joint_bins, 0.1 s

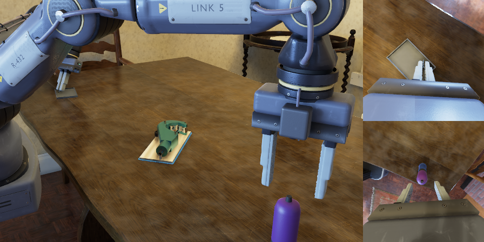R joints 50 38 -8 32 -7 94 -87, 362 -706 240, 0 -1 -100, 50 -86 0, 58. L joints 29 70 -50 31 22 101 158, 431 567 18, -44 -24 -87, -47 88 0, 6. Torso joints 455. Base. Camera -16 -1023 511, 50 78 -37, 84 -54 1

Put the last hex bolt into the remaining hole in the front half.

128 128 128 128 128 128 128 134 126 125 128 131 127 128 127 0 128 128 128 128
